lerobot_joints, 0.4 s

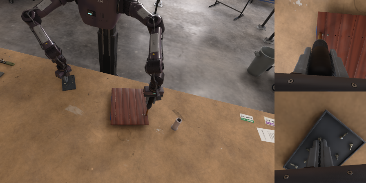R joints 62 36 -91 88 -71 -22 67, 442 -154 15, 0 0 -100, -95 32 0, 2. L joints 99 45 -124 44 -73 24 107, 584 505 195, 3 0 -100, 27 -96 1, 33. Torso joints 768. Base. Camera 1228 452 1038, -64 -4 -77, -21 97 12
{"right_j1.pos": 62.1, "right_j2.pos": 36.2, "right_j3.pos": -91.3, "right_j4.pos": 88.5, "right_j5.pos": -70.7, "right_j6.pos": -21.9, "right_j7.pos": 67.2, "right_grip.pos": 1, "left_j1.pos": 99.3, "left_j2.pos": 44.9, "left_j3.pos": -124.2, "left_j4.pos": 43.8, "left_j5.pos": -72.8, "left_j6.pos": 24.4, "left_j7.pos": 106.7, "left_grip.pos": 30, "t1.pos": 768.1, "forward.pos": 0.0, "left.pos": 0.0, "turn_left.pos": 0.0}

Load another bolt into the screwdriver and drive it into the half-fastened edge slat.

{"right_j1.pos": 62.0, "right_j2.pos": 36.1, "right_j3.pos": -91.4, "right_j4.pos": 88.3, "right_j5.pos": -70.7, "right_j6.pos": -21.8, "right_j7.pos": 67.0, "right_grip.pos": 0, "left_j1.pos": 98.9, "left_j2.pos": 44.5, "left_j3.pos": -124.6, "left_j4.pos": 43.5, "left_j5.pos": -73.0, "left_j6.pos": 24.2, "left_j7.pos": 106.7, "left_grip.pos": 0, "t1.pos": 767.7, "forward.pos": 0.1, "left.pos": 0.2, "turn_left.pos": 0.0}
